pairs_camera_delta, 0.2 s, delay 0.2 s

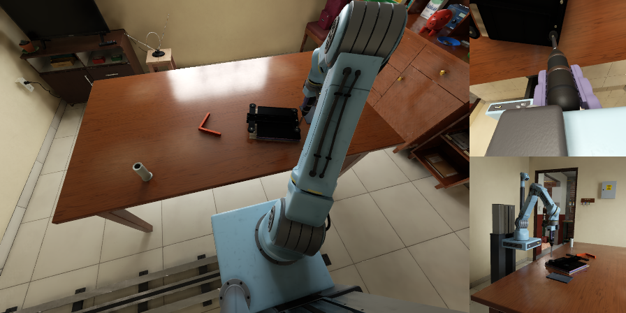R 310 -229 767, -1 53 85, 97 -20 13, 33. Base. Camera 750, 0 -54 -84

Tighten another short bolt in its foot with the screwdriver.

position x=-1 y=+5 z=+7 rotation rx=+0.0 ry=+0.0 rz=-0.1 grip=-33 | base forward=+0 left=+0 turn_left=+0.0
